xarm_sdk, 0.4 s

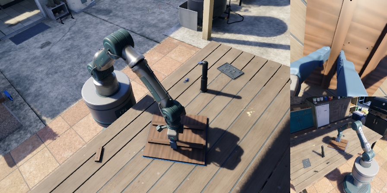R 626 -12 785, 1 0 -100, -53 84 0, 24. Base. Camera 1044 -436 1770, -57 40 -72, 69 71 -15
arm.set_servo_cartesian([625.6, -12.2, 785.2, -179.9, 0.4, -147.7])
arm.set_gripper_position(231)
base.move(0.0, 0.0, 0.0)

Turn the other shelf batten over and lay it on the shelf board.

arm.set_servo_cartesian([625.1, -11.9, 783.3, -179.9, -0.2, -147.7])
arm.set_gripper_position(374)
base.move(0.0, -0.2, 0.0)
